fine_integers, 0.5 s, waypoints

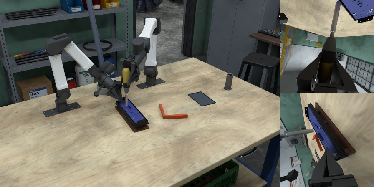R 243 -25 63, 72 42 -55, -41 -38 -83, 0. L 329 -46 206, 43 -82 -37, 89 46 -1, 36. Camera 1456 -687 853, -74 48 -48, 54 84 0
24337,-2539,6297,-20000,9889,-6552,0,32891,-4602,20644,10477,17328,-7137,3625

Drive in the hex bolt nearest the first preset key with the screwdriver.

24351,-2598,6216,-20104,9720,-6618,0,29408,-3547,22144,12224,16334,-7515,2629
